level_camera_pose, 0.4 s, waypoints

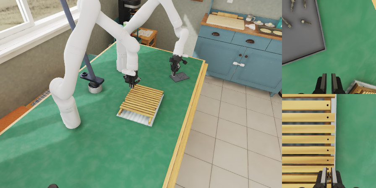R -23 792 956, 0 100 0, -94 0 33, 6. L 306 808 1146, -12 88 -46, 27 -41 -87, 8. Camera 889, 4 67 74, 100 -5 0
R494698489500600500406500533006 L577702537488588454527459413008

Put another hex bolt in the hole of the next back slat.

R494698489500600500406500533007 L584703539491591459566474430009
